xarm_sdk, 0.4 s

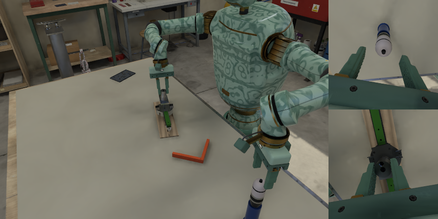R 479 -66 157, 8 25 -96, 95 -32 -1, 26. L 495 578 237, 0 0 -100, -35 -94 0, 62. Base. Camera 910 883 779, -34 -75 -57, -89 44 -5
right.set_servo_cartesian([479.0, -66.3, 157.3, -179.5, -15.4, 71.2])
right.set_gripper_position(204)
left.set_servo_cartesian([495.3, 578.1, 236.6, -179.8, 0.0, -20.2])
left.set_gripper_position(478)
base.move(0.0, 0.0, 0.0)

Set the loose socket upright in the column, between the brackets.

right.set_servo_cartesian([478.3, -66.5, 147.5, -179.3, -15.1, 71.2])
right.set_gripper_position(0)
left.set_servo_cartesian([495.2, 578.1, 236.6, -179.8, 0.0, -20.2])
base.move(0.0, -0.2, 0.0)
